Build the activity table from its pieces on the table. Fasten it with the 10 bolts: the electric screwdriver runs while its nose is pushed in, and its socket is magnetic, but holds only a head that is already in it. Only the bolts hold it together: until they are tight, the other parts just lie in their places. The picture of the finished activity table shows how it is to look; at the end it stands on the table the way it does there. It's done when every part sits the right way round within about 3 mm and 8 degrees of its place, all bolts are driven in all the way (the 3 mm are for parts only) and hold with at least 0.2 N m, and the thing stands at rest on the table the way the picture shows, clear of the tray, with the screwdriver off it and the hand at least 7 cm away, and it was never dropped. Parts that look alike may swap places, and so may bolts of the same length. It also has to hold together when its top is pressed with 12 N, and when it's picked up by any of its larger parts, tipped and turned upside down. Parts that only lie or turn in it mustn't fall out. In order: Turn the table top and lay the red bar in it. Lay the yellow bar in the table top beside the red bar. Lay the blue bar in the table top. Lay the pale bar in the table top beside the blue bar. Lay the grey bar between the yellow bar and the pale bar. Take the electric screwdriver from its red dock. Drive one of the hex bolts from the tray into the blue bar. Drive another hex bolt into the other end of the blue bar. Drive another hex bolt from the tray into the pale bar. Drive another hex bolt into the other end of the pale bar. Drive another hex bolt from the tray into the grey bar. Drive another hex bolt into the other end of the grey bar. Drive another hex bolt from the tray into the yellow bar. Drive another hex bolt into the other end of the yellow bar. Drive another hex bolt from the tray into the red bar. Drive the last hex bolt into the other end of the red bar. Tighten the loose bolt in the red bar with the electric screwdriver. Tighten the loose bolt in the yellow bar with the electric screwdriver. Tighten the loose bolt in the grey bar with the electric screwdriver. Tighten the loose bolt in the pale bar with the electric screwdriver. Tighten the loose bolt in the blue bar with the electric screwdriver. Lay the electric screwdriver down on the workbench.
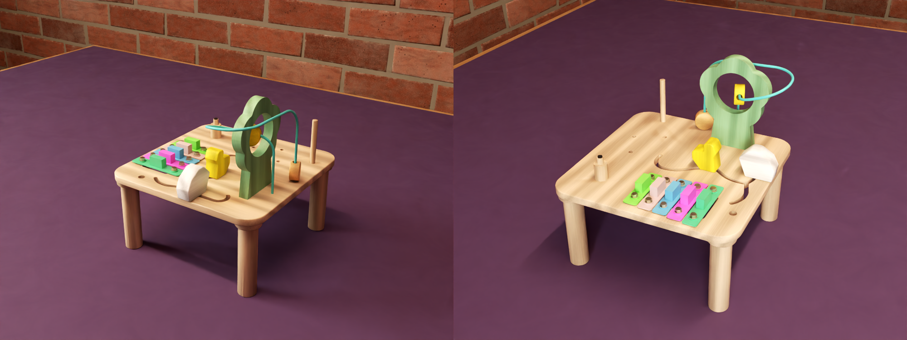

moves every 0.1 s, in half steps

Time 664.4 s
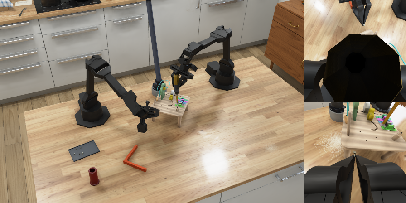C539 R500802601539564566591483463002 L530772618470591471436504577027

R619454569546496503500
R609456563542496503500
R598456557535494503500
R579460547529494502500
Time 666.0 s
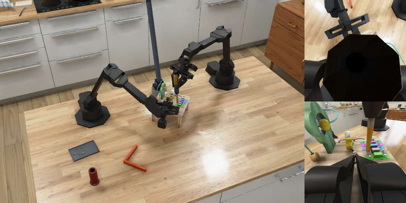C539 R523800617532541585593502464002 L530772618470591471436504577027

hold
hold
hold
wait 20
R503492505 L499464506
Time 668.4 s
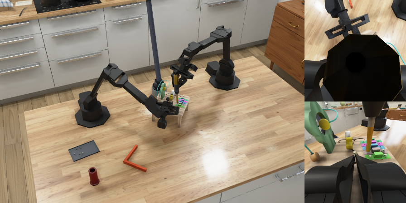C539 R523800617532541585593502464002 L530772618470591471436504577027

R503498505 L502468508
R503500505 L502474510
R503502504 L504480509
R500504502 L504488509
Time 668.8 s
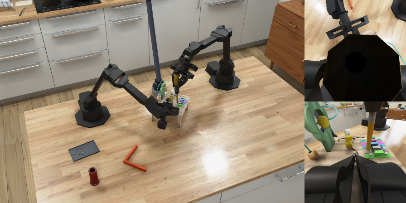C539 R523801617532541585593502464002 L530772618469590470436504577027

R498506500 L504496511
R498506498 L504502511
R498510498 L504506511
L504510511
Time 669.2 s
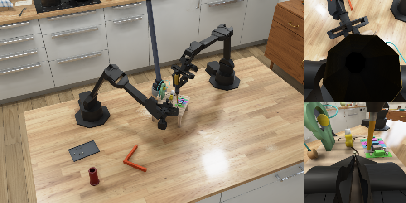C539 R523802617533540586593501464002 L531773619467589468436504577027

L504512511
L504512511
L504512509
hold
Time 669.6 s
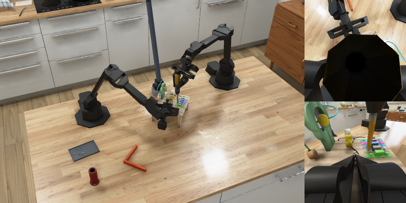C539 R523802617533539586593500464002 L531773619466588467436504577027

hold
L504514507
hold
hold
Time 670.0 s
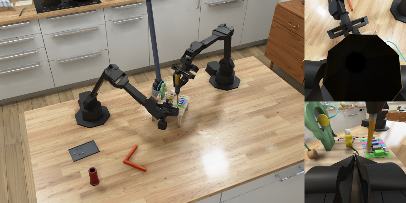C539 R523802617533539586593500464002 L531773619466588467436504577027

hold
hold
L504514507
hold
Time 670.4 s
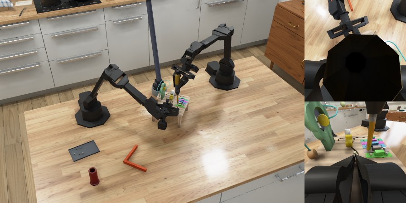C539 R523802617533539586593500464002 L531774619466588467436504577027

hold
hold
hold
L503514505
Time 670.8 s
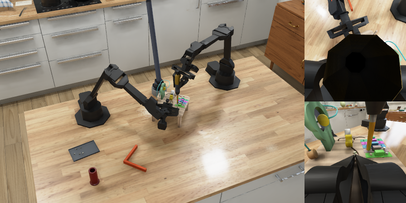C539 R523802617533539586593500464002 L531774619466588467436504577027

hold
L505516505
hold
hold
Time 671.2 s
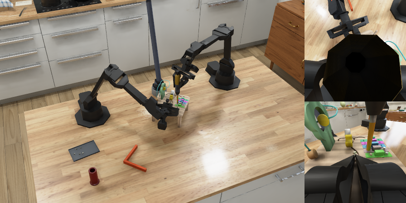C539 R523802617533539586593500464002 L531774619466588467436504577027

L506516507
hold
hold
hold
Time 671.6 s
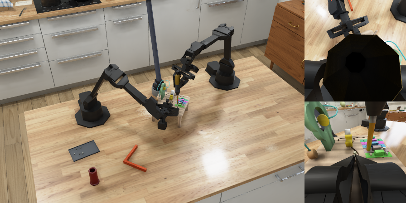C539 R523802617533539586593500464002 L531774619466588467436504577027

hold
hold
hold
L504514507
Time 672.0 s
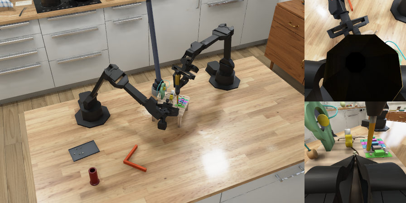C539 R523802617533539586593501464002 L531774619466588467436504576028

hold
hold
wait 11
L501508504
L495498497
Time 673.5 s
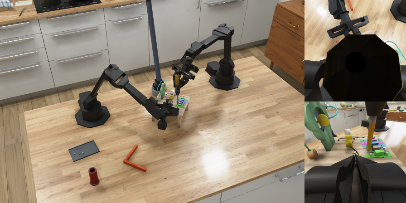C539 R523802617533539586593501464002 L531774619466588467436504576028

L492486491
R496508501 L487474486
L487466484
L487458484
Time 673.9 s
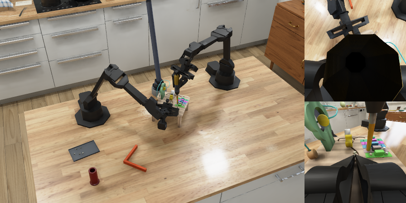C539 R523802617533539586593501464002 L530773618469590470436504577028

L489452486
L492444489
R496508499 L494442491
L494444489
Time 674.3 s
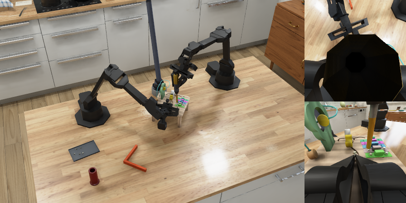C539 R523802617533539586593501464002 L529771617470591471436503577028

R500494500
R507472503
R510464500500498500500 L496468493
R509466496505498495500
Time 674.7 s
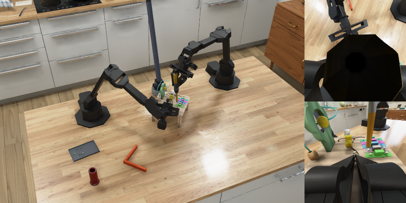C539 R523801617532539586593503464002 L529770617470591471436504577028

R509468494512498489500
R509474492518498488500
R508478490520500490500
R508478490520500488500
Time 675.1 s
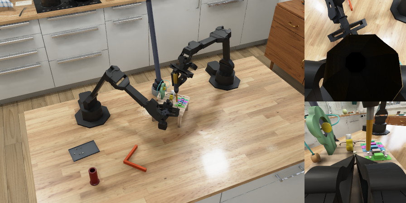C539 R523800617532530590594504465002 L529770617470591471436504577028

R507478492514500489500
R507480492508500490500
hold
hold
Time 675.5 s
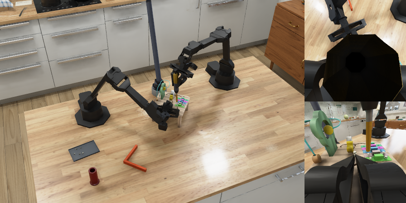C539 R523799617532525591594504466002 L529770617470591471436504577028

R507482492501502494500
hold
hold
R507484492
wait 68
R505484495
hold
L499460494
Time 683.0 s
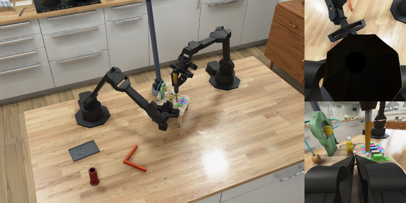C539 R524799617532525591594504466002 L529769617470591471436504577028

L499442494493500508500
L494428493
L487422495
L480430494491498508500
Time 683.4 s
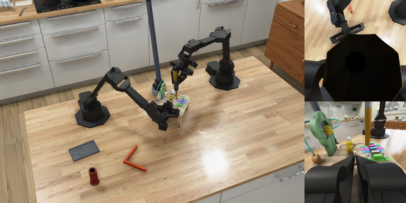C539 R524799617532525591594504466002 L528765616469590470436503577028

L476446491492498510500
L469458490
L465466489
L465468489493500508500
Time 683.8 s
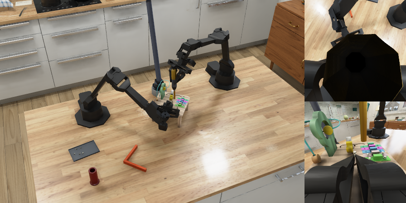C539 R524799617532525591594504466002 L525762614468590469435503576028

L465468489
L469468490492500510500
L474466491
L485464495
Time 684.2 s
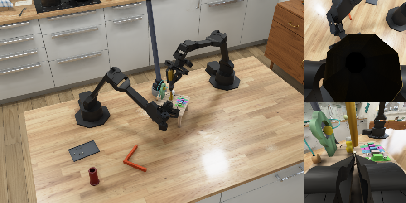C539 R524799617532525591594504466002 L521762613467589469435503576028

L492464502
L498464509
L500464508
L500464510
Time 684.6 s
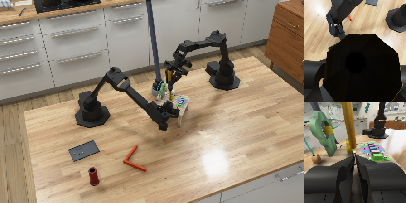C539 R524799617532525591594504466002 L520762612467589468435503576028

hold
hold
hold
hold
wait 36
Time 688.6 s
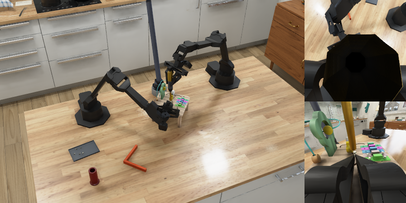C539 R524799617532525591594504466002 L520763613467589469435503576028

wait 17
L502454510
L503454514
L503456516
L504454518
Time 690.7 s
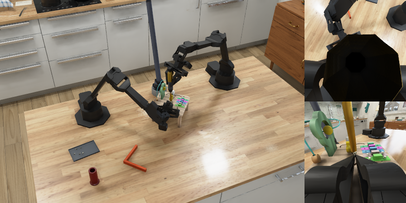C539 R524799617532525591594504466002 L521765613468590469435503576028

L503454516
L503456514
L504458509
L504458509
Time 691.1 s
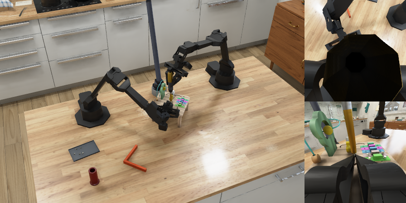C539 R524799617532525591594504466002 L521766614468589469435503576028

L504458509
L504462511
L504464509
L504466509
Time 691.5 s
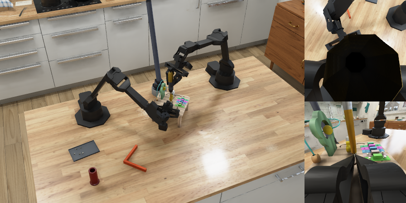C539 R524799617532525591594504466002 L521766615467589468435503576028

hold
L504466507493498508500
L504464507493490506500
L504464507493482506500
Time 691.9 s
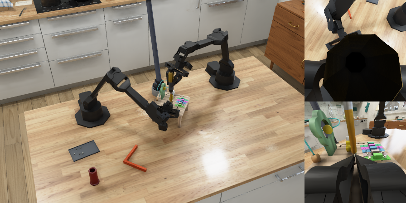C539 R524800617532525591594504466002 L521766615467588467433503574028

L504464507493478506500
L504462507493476506500
L502464508
L499462506
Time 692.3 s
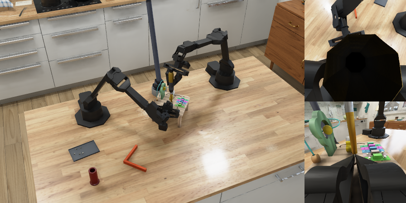C539 R524799617532525591594504466002 L522766614472588463425504566028

hold
L499464506495498505500
hold
hold
hold
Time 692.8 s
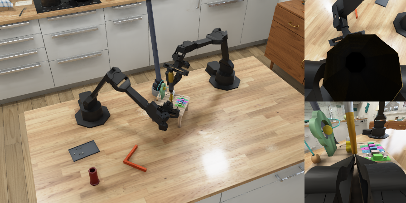C539 R524799617532525591594504466002 L522766615472588462424504565028

hold
hold
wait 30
R505482493499502494514
R505482493499502494508
